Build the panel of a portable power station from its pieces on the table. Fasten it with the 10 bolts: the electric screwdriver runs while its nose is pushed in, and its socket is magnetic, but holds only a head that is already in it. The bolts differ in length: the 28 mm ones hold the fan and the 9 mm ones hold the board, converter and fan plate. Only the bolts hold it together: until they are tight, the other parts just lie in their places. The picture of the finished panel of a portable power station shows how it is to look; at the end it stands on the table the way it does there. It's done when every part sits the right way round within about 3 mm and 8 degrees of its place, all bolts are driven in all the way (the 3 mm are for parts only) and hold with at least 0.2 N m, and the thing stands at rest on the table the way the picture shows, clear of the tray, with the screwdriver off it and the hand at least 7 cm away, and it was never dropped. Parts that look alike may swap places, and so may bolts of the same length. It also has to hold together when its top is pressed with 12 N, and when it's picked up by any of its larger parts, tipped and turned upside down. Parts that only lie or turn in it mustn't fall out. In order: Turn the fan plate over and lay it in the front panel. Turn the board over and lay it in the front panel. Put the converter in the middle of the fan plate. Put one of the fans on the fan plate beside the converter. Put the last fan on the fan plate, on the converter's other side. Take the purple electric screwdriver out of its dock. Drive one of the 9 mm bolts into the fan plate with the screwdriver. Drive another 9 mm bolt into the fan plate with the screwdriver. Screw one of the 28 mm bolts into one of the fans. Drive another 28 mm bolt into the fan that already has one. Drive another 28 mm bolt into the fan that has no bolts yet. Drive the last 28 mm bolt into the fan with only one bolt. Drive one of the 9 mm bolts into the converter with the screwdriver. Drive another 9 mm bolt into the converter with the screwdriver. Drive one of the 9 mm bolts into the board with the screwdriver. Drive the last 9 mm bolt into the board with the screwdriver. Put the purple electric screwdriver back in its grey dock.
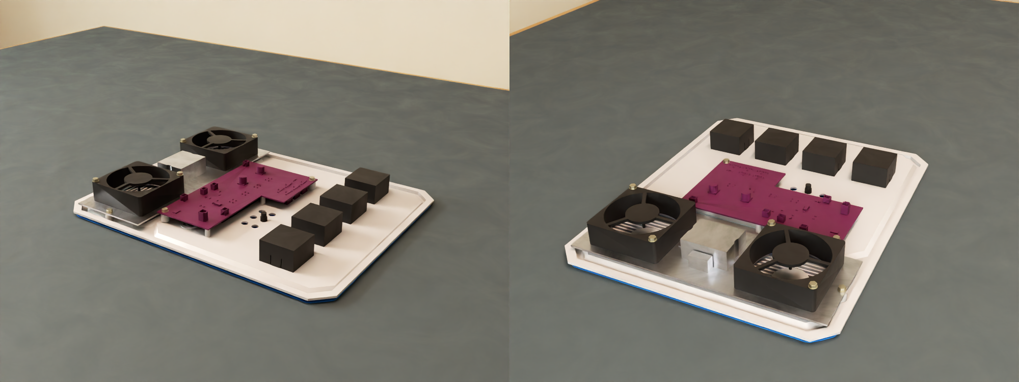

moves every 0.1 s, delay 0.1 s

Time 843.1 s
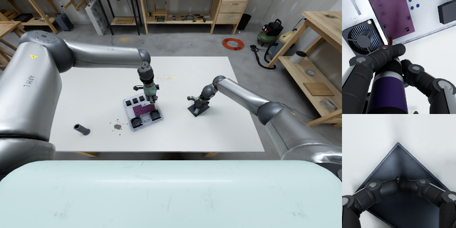C561 R546688364480598509514494599000t500491629i523602629m500506631r477602629e599595298 L472656367502600506501494600024t500509644i523499647m500467646r477510640e421547320 E500560

Rt500502498i500495504m500494496r500497503
Rt500503497i500494505m500491495r500494505 L500503499
Ri500494505r500494505
Ri500494505r500494505
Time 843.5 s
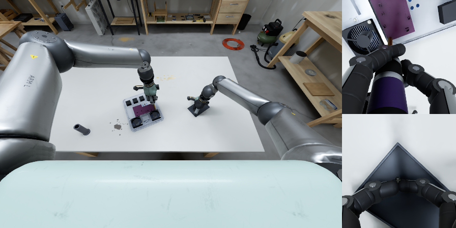C561 R547688364480598509514494599000t500491628i523597634m500506631r477597633e599595298 L472656367502600506501494600024t500509644i523499647m500467646r477510640e421547320 E500560

R500499499i500494505r500494505 L499503498
R499497499i500493505r500493505 L499504498500501499500
R499494499i500494504r500493504
R499491499i500497502r500493504 L500503498
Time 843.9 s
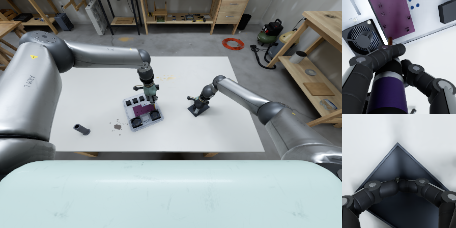C561 R546687364480598509514494599000t500491628i523589640m500505631r477590639e599595298 L472657367503600506502494600024t500509644i523499647m500467646r477510640e421547320 E500560

R500487499i500497502r500493504
R500484499i500497502r500493504
R500484499r500493504 L499503498
R500486499
